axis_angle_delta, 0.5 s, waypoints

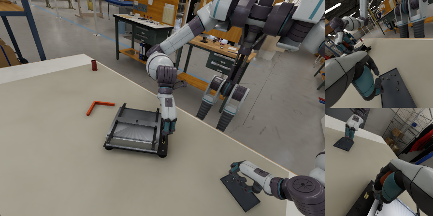R 606 -80 134, 0 -1 -100, 71 71 0, 21, tips 20 34 153, 34 77 154, 9 74 154. L 562 290 56, -5 -15 -99, 33 93 -16, 1, tips 24 -43 133, 27 -75 135, 8 -54 93. Base. Camera 1074 167 652, -68 -42 -60, -61 78 15

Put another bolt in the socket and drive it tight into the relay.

right position: 0.0 0.0 -0.4; gripper: 0.7; thumb: 0.5 2.4 -0.7; index: -0.3 -1.6 -0.6; middle: 0.0 -0.4 -0.1
left position: 0.0 0.0 0.0; gripper: 0.2; thumb: 0.0 0.0 0.0; index: 0.0 0.0 0.0; middle: 0.0 0.0 0.0
base: 0.0 0.0 0.0
